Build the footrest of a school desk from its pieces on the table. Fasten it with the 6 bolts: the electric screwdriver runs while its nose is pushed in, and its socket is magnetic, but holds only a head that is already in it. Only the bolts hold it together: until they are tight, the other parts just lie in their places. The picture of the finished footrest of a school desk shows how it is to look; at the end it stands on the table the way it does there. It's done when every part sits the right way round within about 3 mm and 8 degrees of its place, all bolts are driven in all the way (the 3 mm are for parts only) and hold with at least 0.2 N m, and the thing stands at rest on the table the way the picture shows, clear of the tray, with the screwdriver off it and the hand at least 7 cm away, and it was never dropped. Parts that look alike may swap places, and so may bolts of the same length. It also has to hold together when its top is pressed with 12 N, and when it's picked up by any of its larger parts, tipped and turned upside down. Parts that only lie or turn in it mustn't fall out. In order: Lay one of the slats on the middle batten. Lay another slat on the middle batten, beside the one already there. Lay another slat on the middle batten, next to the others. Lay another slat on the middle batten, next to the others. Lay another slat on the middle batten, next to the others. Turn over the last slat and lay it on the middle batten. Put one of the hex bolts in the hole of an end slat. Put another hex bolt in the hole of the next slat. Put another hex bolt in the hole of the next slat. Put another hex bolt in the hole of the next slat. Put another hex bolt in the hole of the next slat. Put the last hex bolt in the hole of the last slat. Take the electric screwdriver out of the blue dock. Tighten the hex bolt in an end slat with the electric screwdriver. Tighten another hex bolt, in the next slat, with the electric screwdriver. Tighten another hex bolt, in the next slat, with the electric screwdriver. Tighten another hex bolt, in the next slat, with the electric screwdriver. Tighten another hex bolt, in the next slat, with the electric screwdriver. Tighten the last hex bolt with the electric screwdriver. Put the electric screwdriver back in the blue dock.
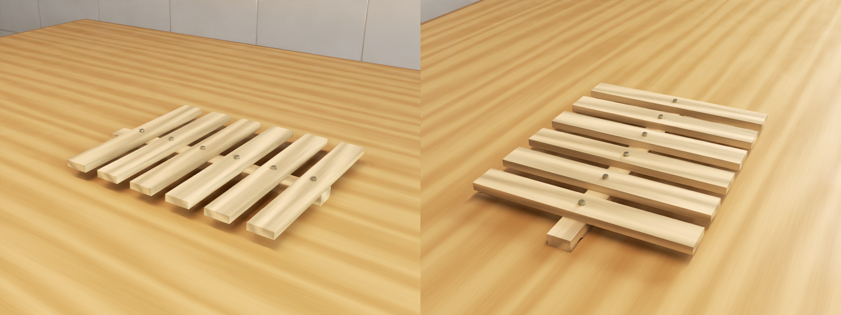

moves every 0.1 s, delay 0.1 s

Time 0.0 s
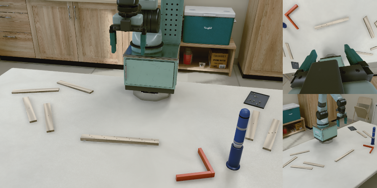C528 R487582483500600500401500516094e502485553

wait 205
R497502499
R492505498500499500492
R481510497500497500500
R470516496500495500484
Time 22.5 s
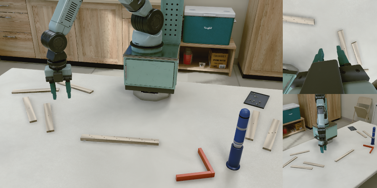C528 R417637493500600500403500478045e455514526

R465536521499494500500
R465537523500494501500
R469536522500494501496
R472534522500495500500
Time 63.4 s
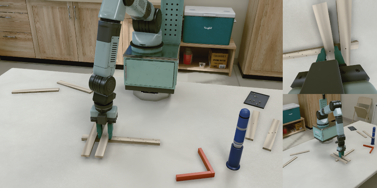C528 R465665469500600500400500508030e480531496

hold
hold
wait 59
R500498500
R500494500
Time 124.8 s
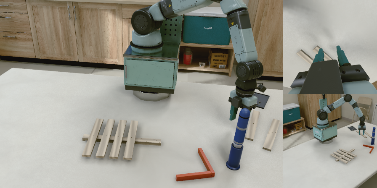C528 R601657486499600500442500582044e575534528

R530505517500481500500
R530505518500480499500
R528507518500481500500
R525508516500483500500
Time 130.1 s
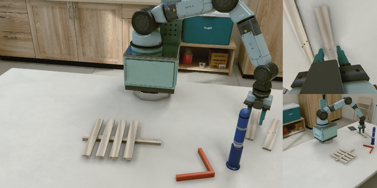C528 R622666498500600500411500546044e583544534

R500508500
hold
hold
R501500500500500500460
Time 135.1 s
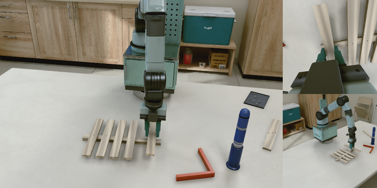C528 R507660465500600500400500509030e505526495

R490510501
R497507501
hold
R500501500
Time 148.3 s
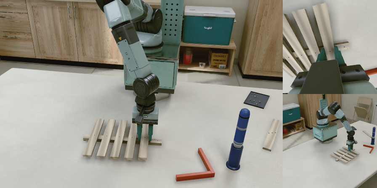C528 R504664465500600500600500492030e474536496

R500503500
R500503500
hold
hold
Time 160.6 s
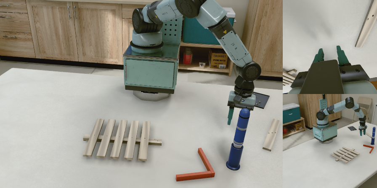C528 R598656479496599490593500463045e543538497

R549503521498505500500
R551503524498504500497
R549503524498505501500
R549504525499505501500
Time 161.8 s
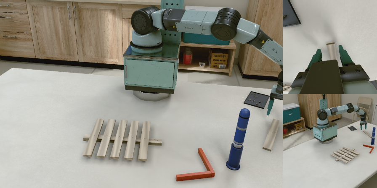C528 R650662505491599485585500448051e583566524

hold
R500500500500501500500
hold
hold
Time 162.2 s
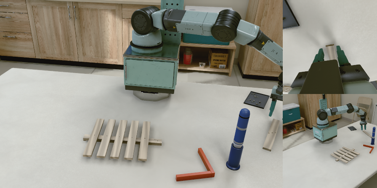C528 R650663505491599485585500447044e584568525

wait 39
R500501500
R501505500
R501511500
R501513500
R500512500
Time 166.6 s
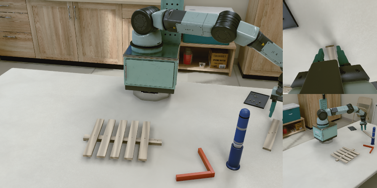C528 R650666505491599486585500447044e585571526

R501507500
hold
hold
R500499500500500500460
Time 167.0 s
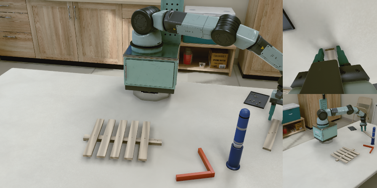C528 R651669505491599486585500447044e585573526

R500500500500500500460
R500500500500500500460
hold
R500500500500500500490
R500500500500500500490
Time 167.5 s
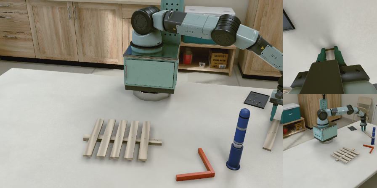C528 R651669505491599486585500447029e585573526

R500500499500500500490
hold
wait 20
R500499500500500500507
R500495500500500499500
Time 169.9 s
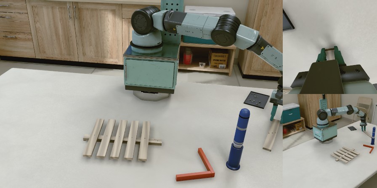C528 R651669505491599486585500447029e585573526

R499489500501500499500
R494476501505501497500
R489464502510502494500
R485454501513503492500e465454464
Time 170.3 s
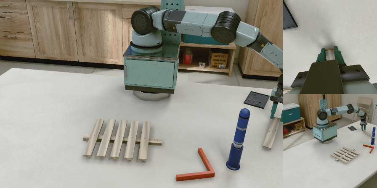C528 R649662505494599490584499446030e580562520

R482451503516504490500
R481453504516504490500
R482457503516504489500
R482461503517504489500
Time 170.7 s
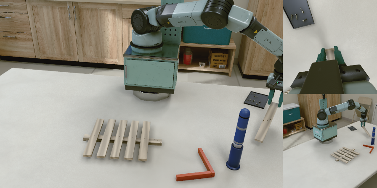C528 R643645506507599508582499442030e567549509

R482463502517503488500
R481464502516503488500
R481464502516504488500
R480467502517504488500
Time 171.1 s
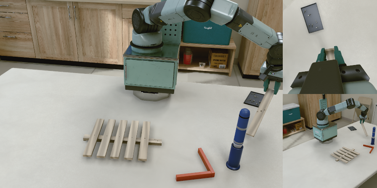C528 R636630508524593529579499438030e548541498

R481471503516503488500
R481473503516504487500
R482475504516504487500
R481477503516504486500
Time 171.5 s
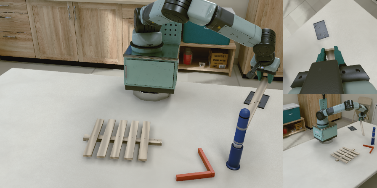C528 R627616509543577548574500433030e523544488

R481479503515504486500
R480483503514503486500
R480487502514503486500
R480493502515504486500e456549492
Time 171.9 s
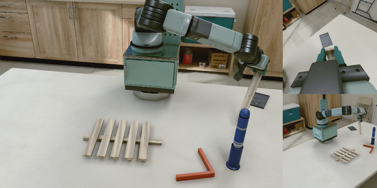C528 R620609510557558557571500430030e509552484

R482499502514504486500
R482504502514504485500
R482506502514503485500
R481508501513503486500
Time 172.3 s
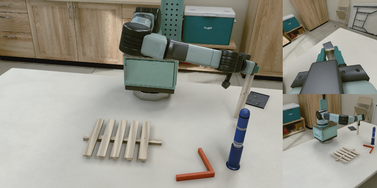C528 R611608511571530563566500425030e488579483

R480509500512502486500
R476509493510501489500
R473508485507500493500
R469508477502500498500
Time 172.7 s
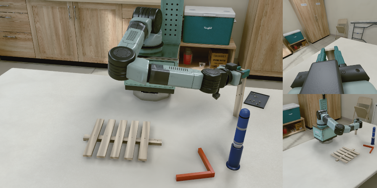C528 R603611509577507564564500423030e477598489

R466510473498500503500
R466510471493500509500
R467511472489499513500
R468511472487499515500
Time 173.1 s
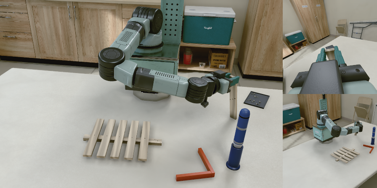C528 R591615500576511564564500423030e470595491

R470514473487500515500
R469515472486500516500
R469516475486500516500
R471517476486500516500
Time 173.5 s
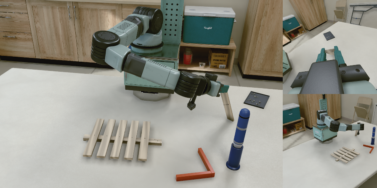C528 R578620489571537560564500423030e466578490

R473520478487500516500
R475522479487500516500
R476522481486500516500
R478523482486500516500
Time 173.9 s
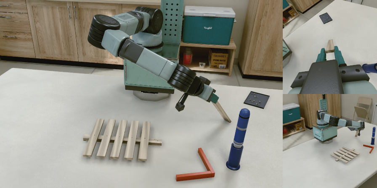C528 R565629479558565549564500423030e466562491

R480525483486499516500
R483527485486499516500
R485527487486500516500e519478497
R487528489487500516500
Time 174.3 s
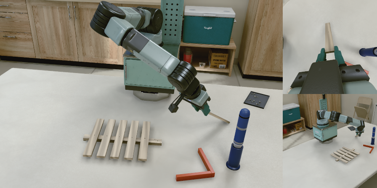C528 R557639472542584535565500424030e472552490

R488530490487500516500
R490531492486500516500
R492531494486500516500
R494532495487500516500
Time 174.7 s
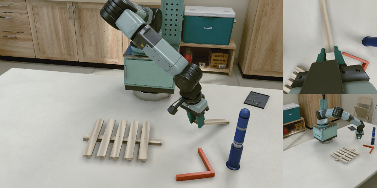C528 R553651468522596518565500424030e485544488

R495532495487500515500
R496530495489500512500
R497526497492500509500e533505496
R498520498496500505500
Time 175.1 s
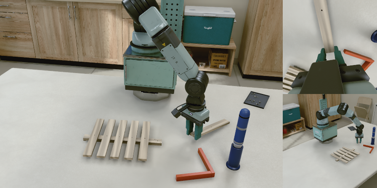C528 R551663467505600504565500424030e500542487

R499513500498500502514
hold
R500501500
hold
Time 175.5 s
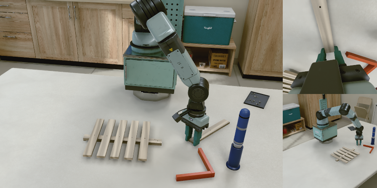C528 R550668466501600500564500424032e505545486

hold
hold
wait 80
R503500503
R508500506
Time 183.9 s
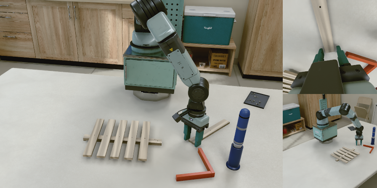C528 R550668466500600500564500424044e505545486

R516499513
R522500519
R528500525
R530500526
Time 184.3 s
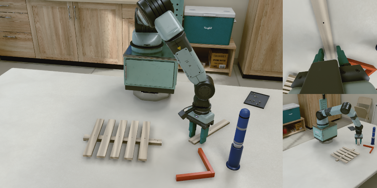C528 R557668472500600500564500424044e510544486

R531500527
R527501525
R522502521
R514501513
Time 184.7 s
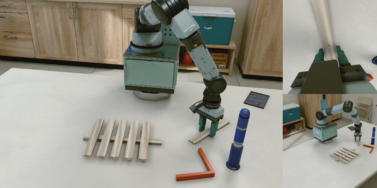C528 R570669484500600500564500424044e525542489

R507501506
hold
hold
R500500500500500500460
R501500500500500500460
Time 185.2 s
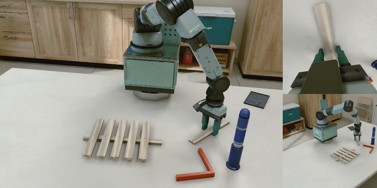C528 R572669485500600500564500424044e526542489

R501500500500500500460
R500500500500500500463
hold
hold
hold
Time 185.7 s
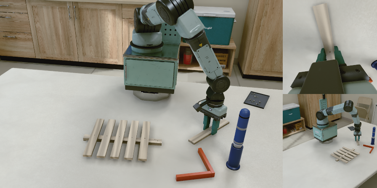C528 R572669485500600500564500424030e527542489

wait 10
R500498500
R500494500
R500488499
R499481498500499500500
R494476496500497500500
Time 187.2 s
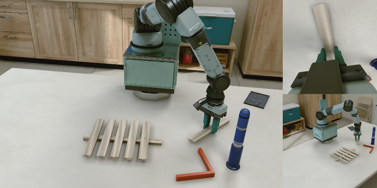C528 R572666485500600500565500424030e525539490

R484476492500493500500
R472480489500489500500
R461485486500485500500e458490500
R456490484501482500500
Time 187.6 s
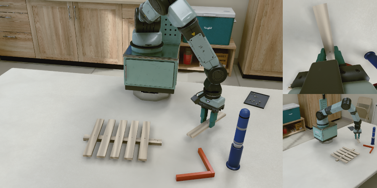C528 R566657482500600499571499430030e517534491

R452494482501481500500
R452498481500481500500
R452501482500480501500
R451503483500480501500
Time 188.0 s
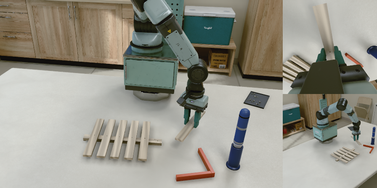C528 R545655474501600500589499454030e494532492

R451505483500481500500
R452508483500482500500
R457512484500483500500
R466515487500486500500
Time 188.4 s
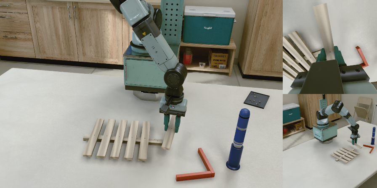C528 R527657468500600500597500476030e482535493

R475516492500490500500e480516500
R487513496499494500500
R494510499
R499506500
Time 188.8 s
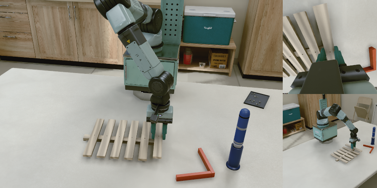C528 R516662465501600500600500491030e474541494

R501503500
hold
R500500500
hold
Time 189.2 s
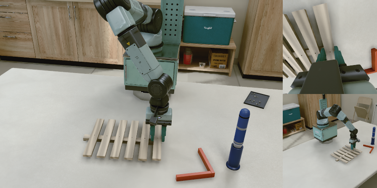C528 R516664465500600500600500491030e474542493

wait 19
R500501501
R499502501
R500503501
R500503500
R500502500
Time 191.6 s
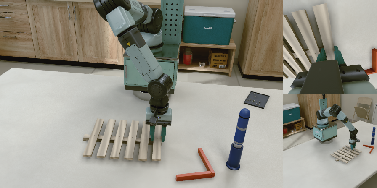C528 R516665465500600500600500491030e474542493

R500502500
hold
hold
R501501500
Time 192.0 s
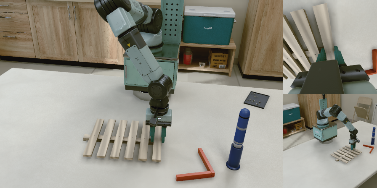C528 R516666465500600500600500491030e474542493

R502501500
hold
R503501500
hold
hold
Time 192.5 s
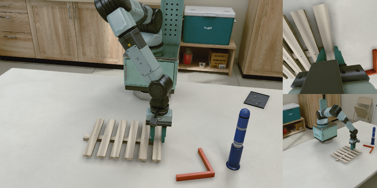C528 R516666465500600500600500491030e475542493

hold
hold
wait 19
R501501500500499500515
R501501500500499500507
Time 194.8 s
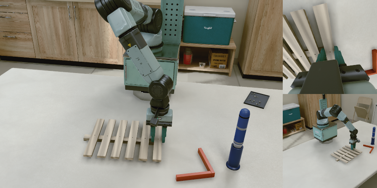C528 R516666465500600500600500491030e475542493

hold
hold
hold
hold
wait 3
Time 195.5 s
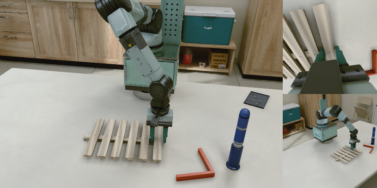C528 R517666465500600500600500492037e475543492

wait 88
R500498500
R500494500
R503489502500500500505
R511484505500499500500
R522482509500497500503
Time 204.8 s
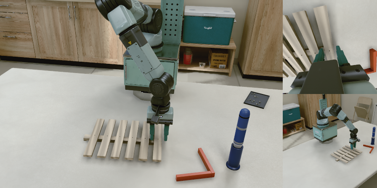C528 R518662466500600500600500493042e476539493

R535484512500496500500
R544487515501495500506
R550489518501494500500e530495494
R552490520500493500506
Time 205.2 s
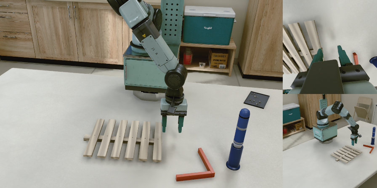C528 R535656471500600500600500499051e486535492

R553491522500493500500
R553492523500493500506
R552493524500494500500
R552493525500493499506e537502498
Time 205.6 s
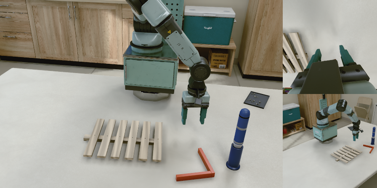C528 R557653481500600500600500509063e502534490

R551494526500493499500
R548495526500493500506
R549495527500493500500
R547495527500494500506
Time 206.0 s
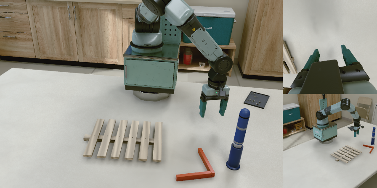C528 R577650491500600500598500519075e518535491

R548495529500493500500
R545495530500493500506e536508506
R545495532500493499500
R546495534500493499500
